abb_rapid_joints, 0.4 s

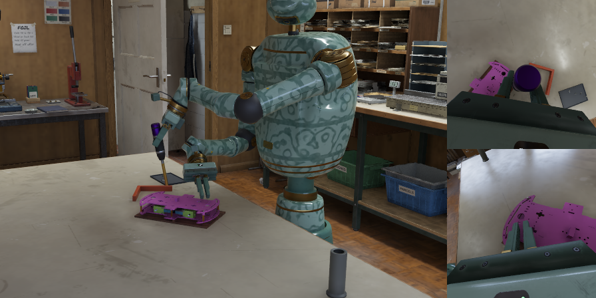R joints 9 1 -20 96 72 -80 141, 413 30 73, 20 80 -56, 97 -25 0, 9. L joints 74 -3 -79 81 70 -97 87, 516 -130 229, 48 -22 -85, -41 -91 0, 32. Torso joints 366. Base. Camera 1178 1574 626, -46 -86 -23, -88 47 1
T_ROB_R: MoveAbsJ [8.7,0.9,-20.1,96.1,72.2,-79.8,141.0], vmax, fine, tool0;
T_ROB_R: g_MoveTo 8.9;
T_ROB_L: MoveAbsJ [74.3,-3.4,-79.2,81.3,69.8,-96.8,86.6], vmax, fine, tool0;
T_ROB_L: g_MoveTo 31.8;
Set_torso [365.6];
Set_base [0.0,0.0,0.0];

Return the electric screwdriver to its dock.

T_ROB_R: MoveAbsJ [8.6,1.0,-20.1,96.0,72.2,-79.7,140.9], vmax, fine, tool0;
T_ROB_R: g_MoveTo 9.4;
T_ROB_L: MoveAbsJ [70.6,-4.3,-74.8,81.4,67.4,-100.2,85.0], vmax, fine, tool0;
T_ROB_L: g_MoveTo 0.2;
